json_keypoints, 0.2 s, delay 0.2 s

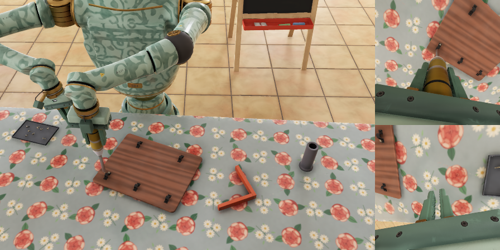R 372 -195 89, 14 29 -95, -3 -96 -30, 10. L 557 -36 200, -1 -1 -100, 0 100 -1, 37. Base. Camera 1279 308 1012, -70 -6 -71, -8 100 -1
{"right": {"points": [354.4, -229.8, 202.6, 372.0, -180.7, 93.4, 371.2, -209.6, 84.5]}, "left": {"points": [558.0, -35.0, 320.2, 556.8, -7.8, 199.9, 556.7, -64.6, 200.4]}, "base": [0.0, 0.0, 0.000]}

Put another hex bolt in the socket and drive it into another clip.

{"right": {"points": [343.0, -305.9, 205.4, 361.1, -277.9, 89.1, 342.2, -301.1, 84.5]}, "left": {"points": [559.5, -38.6, 305.7, 559.7, -16.3, 185.5, 559.6, -63.1, 186.0]}, "base": [0.0, -0.1, 0.000]}
